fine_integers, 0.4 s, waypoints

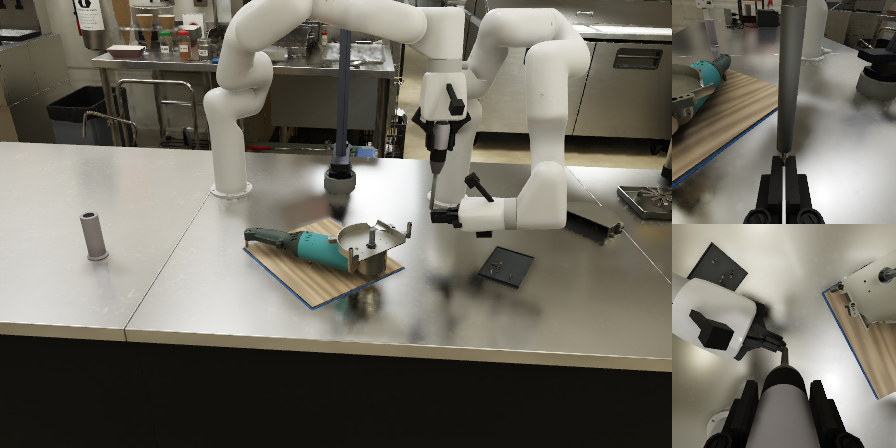R 331 239 282, 19 4 -98, 18 -98 -1, 38. L 336 264 89, -27 -94 -22, -96 26 5, 2. Camera 1468 48 674, -88 -3 -48, -5 100 3
33073,23854,28239,-30885,-2829,-2951,3752,33558,26430,8856,11757,-14760,8735,181

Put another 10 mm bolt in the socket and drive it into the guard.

33092,23904,28238,-31102,-1703,-2876,0,33546,26514,8906,11753,-14742,8747,0
